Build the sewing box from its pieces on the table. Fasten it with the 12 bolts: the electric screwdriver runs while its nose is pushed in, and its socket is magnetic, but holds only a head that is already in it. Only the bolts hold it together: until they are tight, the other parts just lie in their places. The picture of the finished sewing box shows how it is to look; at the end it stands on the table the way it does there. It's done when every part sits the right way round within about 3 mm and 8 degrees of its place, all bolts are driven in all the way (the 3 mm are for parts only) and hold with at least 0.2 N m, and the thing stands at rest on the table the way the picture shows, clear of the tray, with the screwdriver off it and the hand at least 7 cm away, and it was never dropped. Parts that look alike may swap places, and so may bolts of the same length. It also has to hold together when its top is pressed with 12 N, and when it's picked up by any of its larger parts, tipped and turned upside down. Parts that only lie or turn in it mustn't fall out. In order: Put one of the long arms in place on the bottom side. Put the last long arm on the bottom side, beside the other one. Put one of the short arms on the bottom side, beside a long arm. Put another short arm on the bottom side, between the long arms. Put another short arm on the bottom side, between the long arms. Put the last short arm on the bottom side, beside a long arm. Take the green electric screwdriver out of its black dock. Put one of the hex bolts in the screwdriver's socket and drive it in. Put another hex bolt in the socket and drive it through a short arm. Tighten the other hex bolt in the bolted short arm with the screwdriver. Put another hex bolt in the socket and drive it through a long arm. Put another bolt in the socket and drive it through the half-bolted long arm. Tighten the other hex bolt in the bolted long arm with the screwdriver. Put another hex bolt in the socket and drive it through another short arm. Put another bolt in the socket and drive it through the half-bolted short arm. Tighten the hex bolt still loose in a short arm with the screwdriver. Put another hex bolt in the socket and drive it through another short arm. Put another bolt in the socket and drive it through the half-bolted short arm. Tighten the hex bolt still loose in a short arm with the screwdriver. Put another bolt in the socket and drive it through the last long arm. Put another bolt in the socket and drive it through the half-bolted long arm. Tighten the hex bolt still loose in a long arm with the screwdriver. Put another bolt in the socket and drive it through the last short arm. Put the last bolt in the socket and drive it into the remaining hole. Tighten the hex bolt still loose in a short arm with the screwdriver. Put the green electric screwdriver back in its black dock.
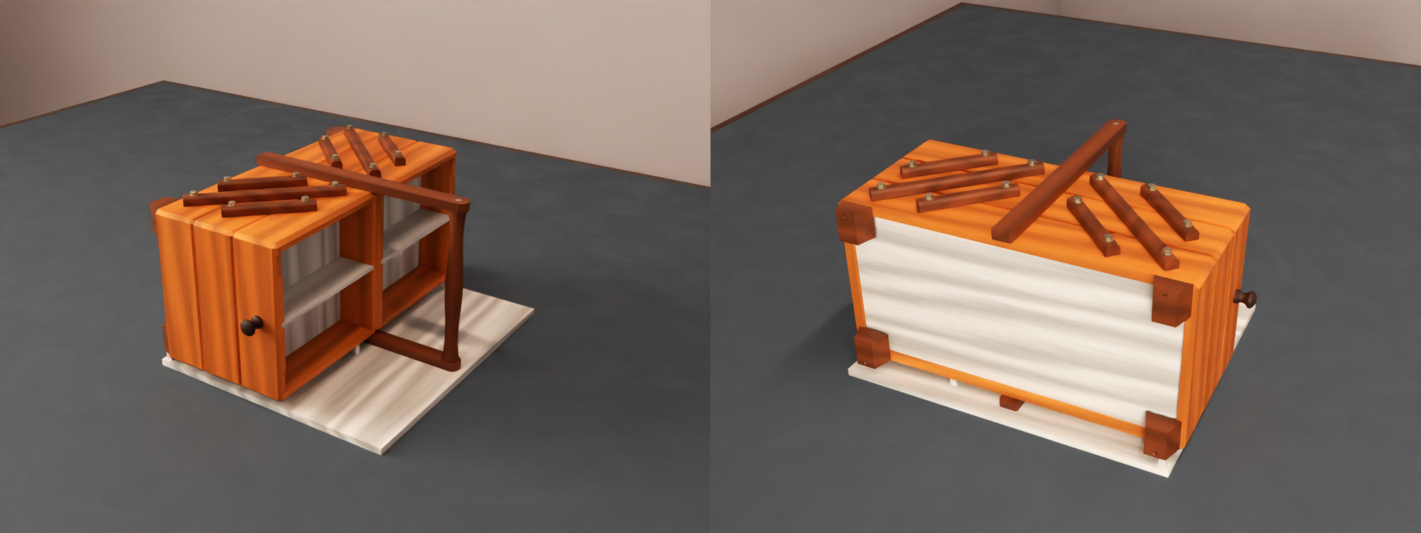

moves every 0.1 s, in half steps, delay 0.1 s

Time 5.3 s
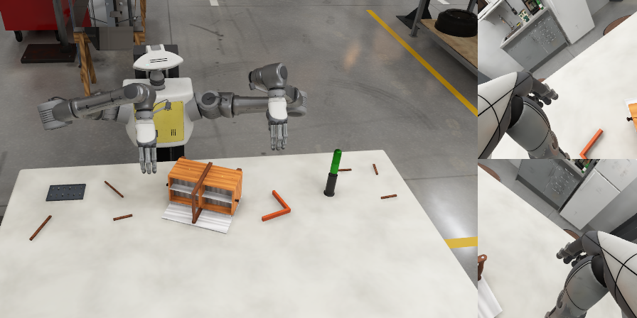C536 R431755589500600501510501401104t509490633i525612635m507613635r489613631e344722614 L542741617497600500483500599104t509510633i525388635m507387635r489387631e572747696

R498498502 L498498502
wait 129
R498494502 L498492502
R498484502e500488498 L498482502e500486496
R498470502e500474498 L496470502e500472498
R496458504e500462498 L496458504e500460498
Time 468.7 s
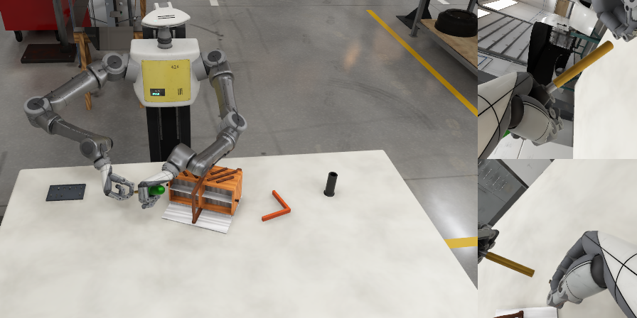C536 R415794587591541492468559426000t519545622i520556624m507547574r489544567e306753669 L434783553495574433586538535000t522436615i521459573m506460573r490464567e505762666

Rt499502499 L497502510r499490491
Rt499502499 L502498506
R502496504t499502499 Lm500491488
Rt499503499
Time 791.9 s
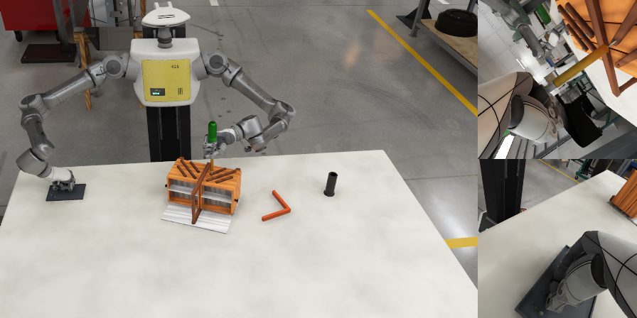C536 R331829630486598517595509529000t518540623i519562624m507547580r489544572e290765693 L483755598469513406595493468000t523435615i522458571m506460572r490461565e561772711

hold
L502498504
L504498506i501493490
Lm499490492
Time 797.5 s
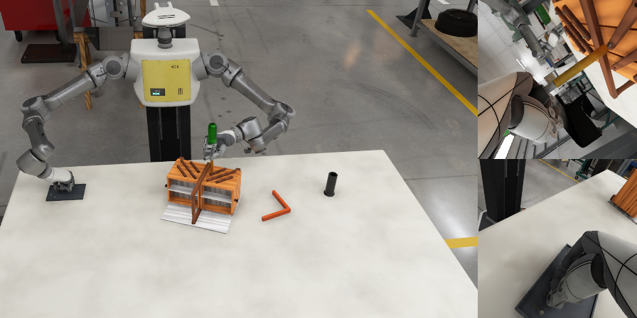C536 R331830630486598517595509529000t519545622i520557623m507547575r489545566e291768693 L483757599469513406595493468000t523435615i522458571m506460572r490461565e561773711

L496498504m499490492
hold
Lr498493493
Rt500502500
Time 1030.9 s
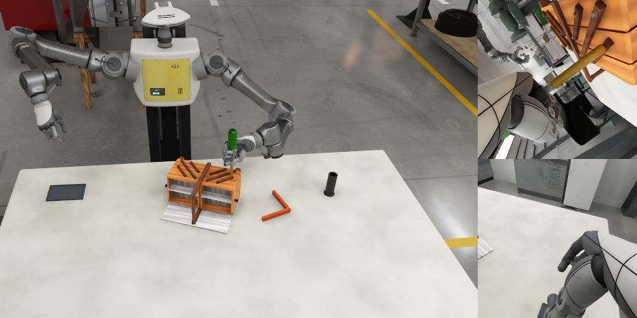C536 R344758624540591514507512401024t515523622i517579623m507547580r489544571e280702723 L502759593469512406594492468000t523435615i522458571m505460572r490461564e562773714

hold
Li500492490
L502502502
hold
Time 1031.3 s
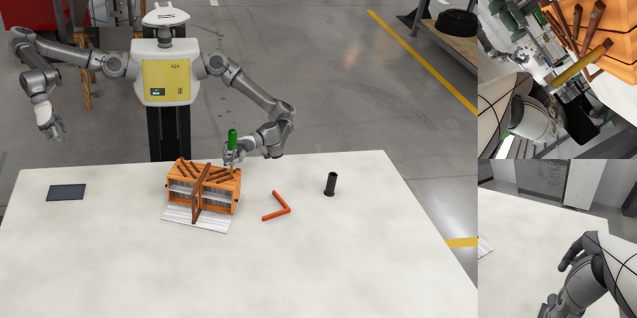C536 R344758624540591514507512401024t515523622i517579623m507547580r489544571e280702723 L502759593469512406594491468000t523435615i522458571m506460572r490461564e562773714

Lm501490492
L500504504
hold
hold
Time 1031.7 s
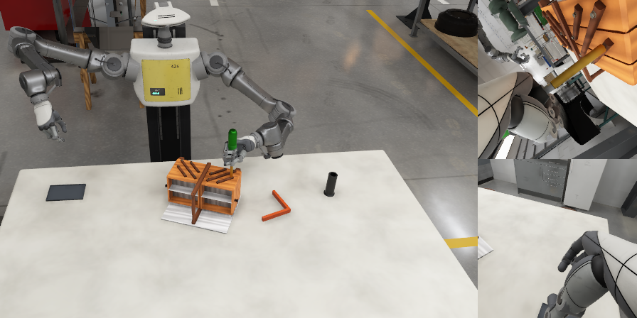C536 R344758624540591514506512401024t515523622i517579623m507547580r489544571e280702723 L502759593469512406594492468000t523435615i522458571m506460572r490461564e562773714

hold
L500504502
hold
hold
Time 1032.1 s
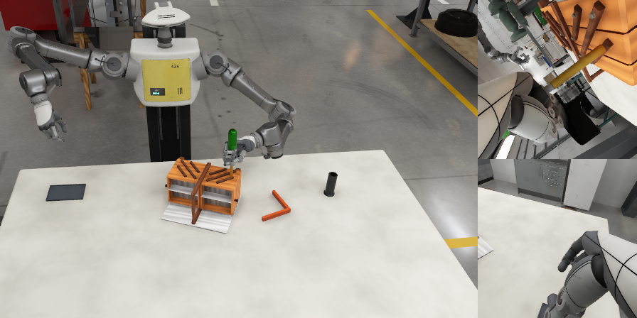C536 R344758624540591514507512401024t515523622i517579623m507547580r489544571e280702723 L502759593469512406594491468000t523435615i522458571m506460572r490461564e562773714

Li501492491m500490493
hold
L500504502
hold
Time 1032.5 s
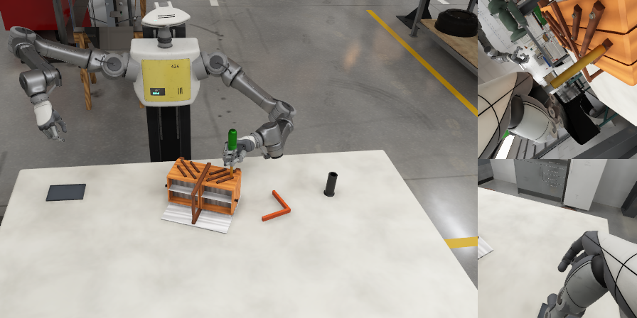C536 R344758624540591514507512401024t515523622i517579623m507547580r489544571e280702723 L502759593469512406594491468000t523435615i522458571m506460572r490461564e562773714

L500504502
hold
L500506502
Lm499490492
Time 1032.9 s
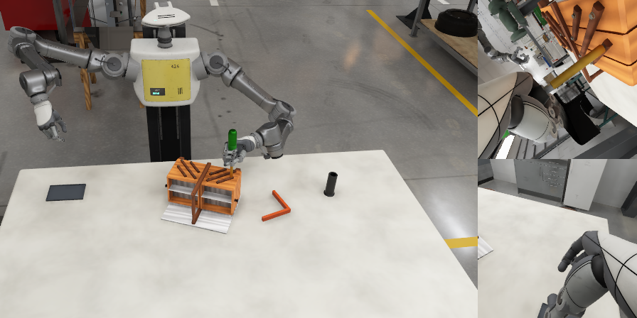C536 R344758624540591514507512401024t515523622i517579623m507547580r489544571e280702723 L502759593469512406594491468000t523435615i522458571m506460572r490461564e562773714

hold
hold
hold
hold
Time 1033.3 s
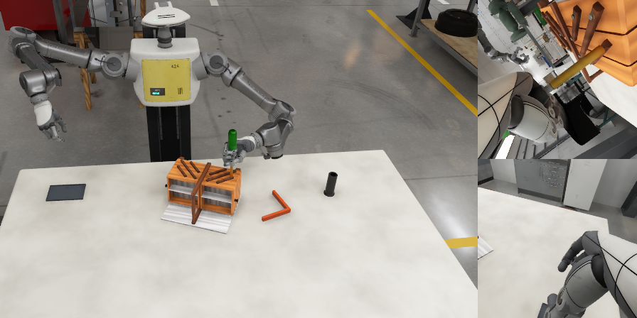C536 R344758624540591514506512401024t515523622i517579623m507547580r489544571e280702723 L502759593469512406594491468000t523435615i522458571m505460572r490461564e562773714

Lm500490492
hold
L500500502
L500498502
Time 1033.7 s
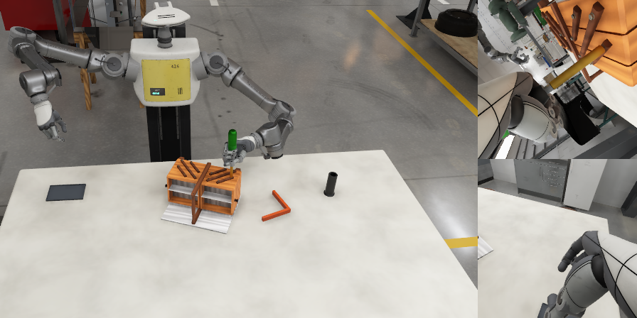C536 R344758624540591514507512401024t515523622i517579623m507547580r489544571e280702723 L502759593469512406594491468000t523435615i522458571m506460572r490461564e562773714

L500492502
L500486502
L500482502m501490492
L498474502
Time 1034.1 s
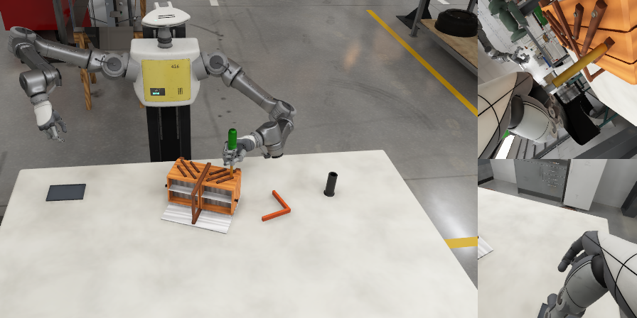C536 R344758624540591514506512401024t515523622i517579623m507547580r489544571e280702723 L502758593469512406594491468000t523435615i522458571m506460572r490461564e563773714

L484476495
L467486486
L453494477m500490492
L446496472
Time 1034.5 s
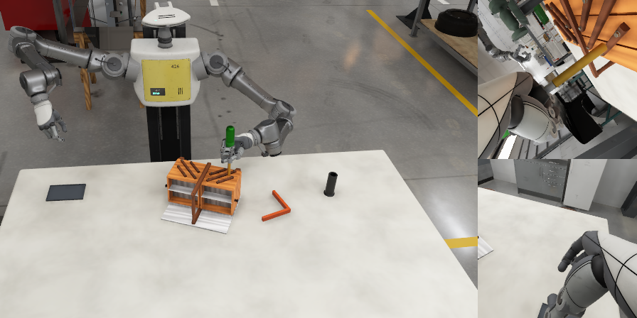C536 R344758624540591514506512401024t515523622i517579623m507547580r489544571e280701723 L497754590469510405594491468000t523435615i522458571m506460572r490461564e560771708

L459500481
L476506492
L494506502
L500506502i501493490m499490492
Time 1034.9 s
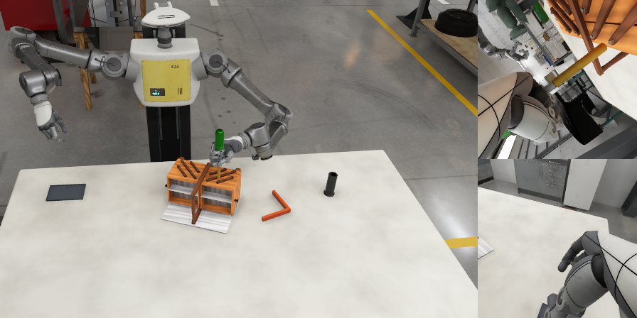C536 R344758624540591514507512401024t515523622i517579623m507547580r489544571e280701723 L490756586469510405594491468000t523435615i522458571m506460572r490461564e557772705

L500506500
L498506500
L500504500
L502502502
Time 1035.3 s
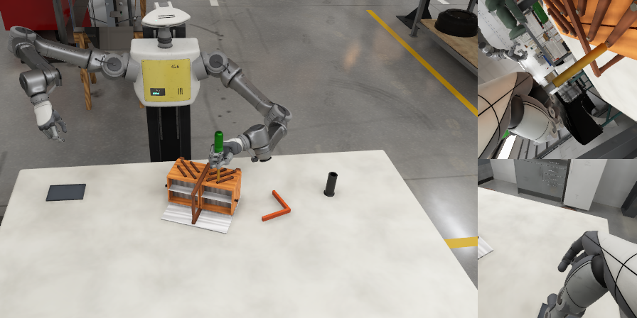C536 R344758624540591514506512401024t515523622i517579623m507547580r489544571e280701723 L490757586469510405594491468000t523435615i522458571m506460572r490461564e556773704

L504504504
L502504504
Lm500490492
L498504502
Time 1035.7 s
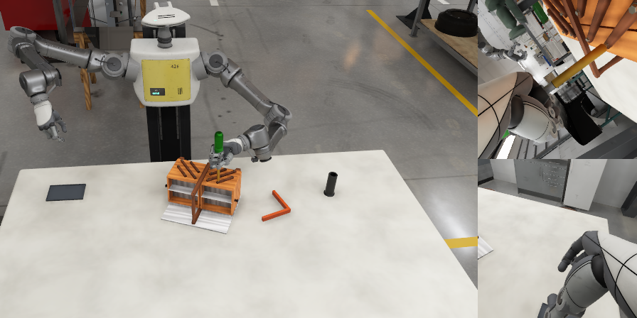C536 R344758624540590514506512401024t515523622i517579623m507547580r489544571e280701723 L490758586469511405594491468000t523435615i522458571m506460572r490461564e557772704

hold
L502504502
hold
L502502502
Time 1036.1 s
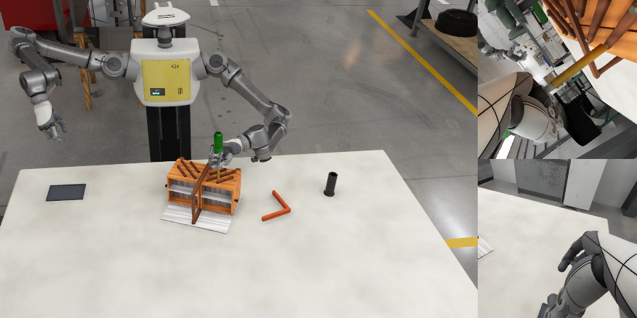C536 R344758624540591514507512401024t515523622i517579623m507547580r489544571e280702723 L490758586469512406594491468000t523435615i522458571m506460572r490461564e557772704

L500504502
hold
L500504502
L502504502
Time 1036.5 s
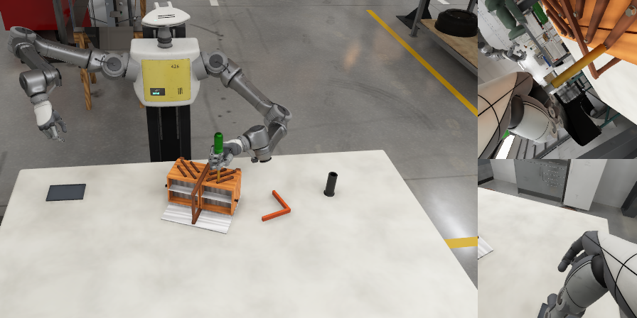C536 R344758624540591514507512401024t515523622i517579623m507547580r489544571e280702723 L490758586469512406594491468000t523435615i522458571m506460572r490461564e557772704

L502504504
L500504504
L500504502
hold
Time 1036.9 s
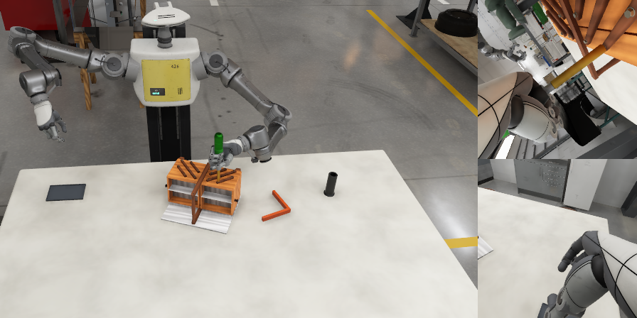C536 R344758624540591514506512401024t515523622i517579623m507547580r489544571e280702723 L490759586469512406594491468000t523435615i522458571m506460572r490461564e557773704

L500504502
Li500492490
Lm501490492
hold
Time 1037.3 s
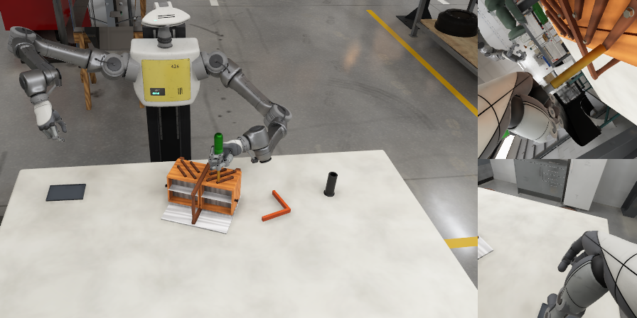C536 R344758624540591514507512401024t515523622i517579623m507547580r489544571e280702723 L490759586469512406594491468000t523435615i522458571m506460572r490461564e556773704

L502504504
Lm500490492
hold
hold
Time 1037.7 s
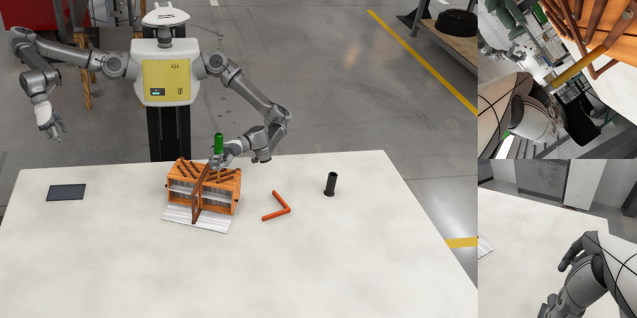C536 R344758624540590514507512401024t515523622i517579623m507547580r489544571e280702723 L490759586469512406594491468000t523435615i522458571m506460572r490461564e557773705

hold
L500504502i501492490r499492494
hold
hold
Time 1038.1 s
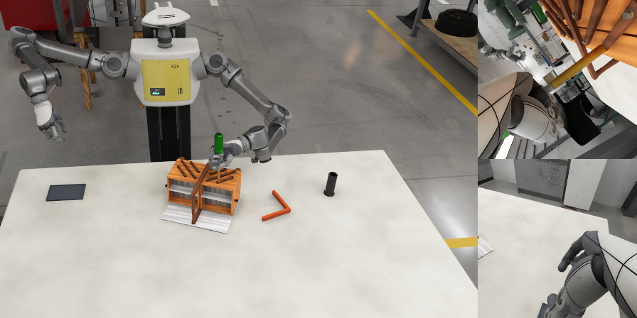C536 R344758624540591514506512401024t515523622i517579623m507547580r489544571e280702723 L490759586469512406594491468000t523435615i522458571m506460572r489461564e556773705

L500504502
hold
hold
hold
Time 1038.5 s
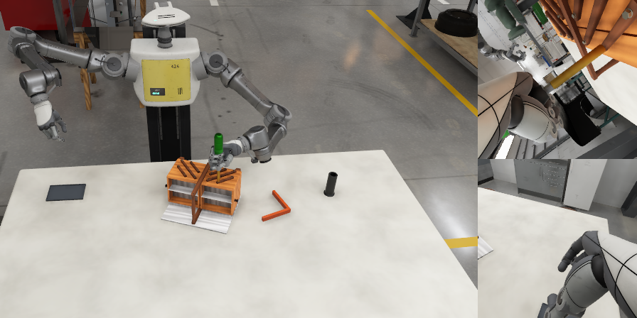C536 R344758624540591514507512401024t515523622i517579623m507547580r489544571e280702723 L490759586469512406594491468000t523435615i522458571m506460572r489461564e556773704

L500504504
hold
hold
hold
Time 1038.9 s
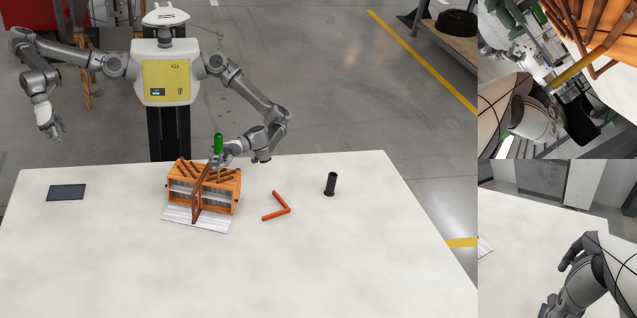C536 R344758624540591514507512401024t515523622i517579623m507547580r489544571e280702723 L490759586469512406594491468000t523435615i522458571m506460572r489461564e556773705

hold
hold
Lm499490493
hold
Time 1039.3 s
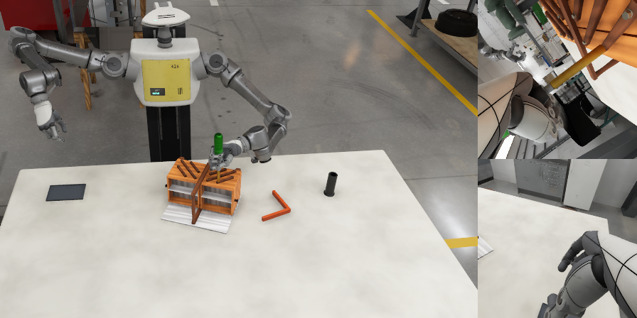C536 R344758624540591514507512401024t515523622i517579623m507547580r489544571e280702723 L490759586469512406594491468000t523435615i522458571m506460572r489461564e556773705

Li501492491
L500504502
hold
Lm500490492
